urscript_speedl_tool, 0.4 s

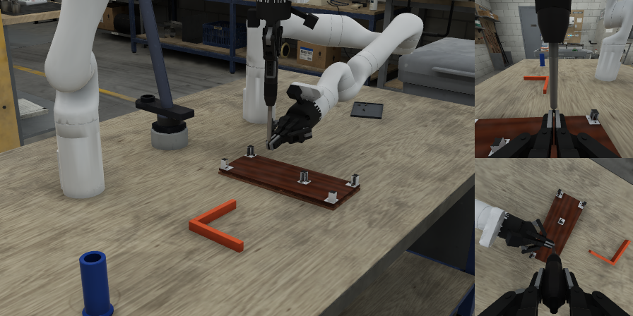R 79 296 1253, 0 100 0, -21 0 -98, 28. L 93 484 1272, -61 27 -75, -78 0 63, 2. Camera 571, 0 38 92, 100 -1 0

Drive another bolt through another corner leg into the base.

speedl(in_tool([-0.005, 0.005, 0.001, 0.00, 0.00, 0.00]), a=5) # right
rq_move(255) # right
speedl(in_tool([0.000, 0.000, 0.000, 0.00, 0.00, 0.00]), a=5) # left
rq_move(255) # left
